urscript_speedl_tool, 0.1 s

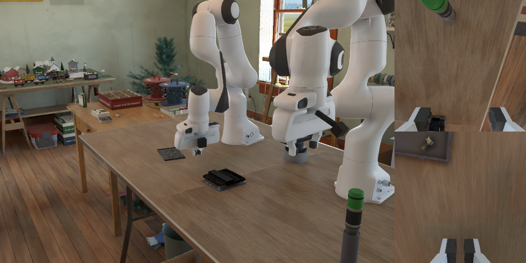R -11 579 1572, -5 99 12, 89 -2 46, 8. L 258 326 909, 0 100 0, -79 0 -61, 64. Camera 635, -1 30 96, 100 2 0

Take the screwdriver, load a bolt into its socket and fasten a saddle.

speedl(in_tool([0.215, -0.052, 0.034, -0.03, 0.18, 0.18]), a=5) # right
rq_move(226) # right
speedl(in_tool([0.192, -0.096, 0.050, -0.01, -0.01, 1.07]), a=5) # left
rq_move(50) # left
